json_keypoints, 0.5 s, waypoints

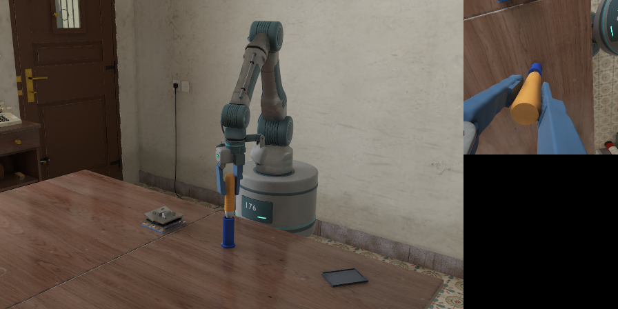R 473 105 954, 0 -1 -100, -85 52 0, 32. Base. Camera 1752 979 1505, -79 -55 -27, -57 82 1
{"arm": {"points": [473.4, 106.2, 1074.3, 495.2, 91.7, 954.3, 450.7, 119.1, 954.3]}, "base": [0.0, 0.0, 0.000]}

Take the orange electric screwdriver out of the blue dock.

{"arm": {"points": [472.8, 102.1, 1161.8, 481.0, 96.1, 1041.9, 463.9, 106.6, 1041.8]}}
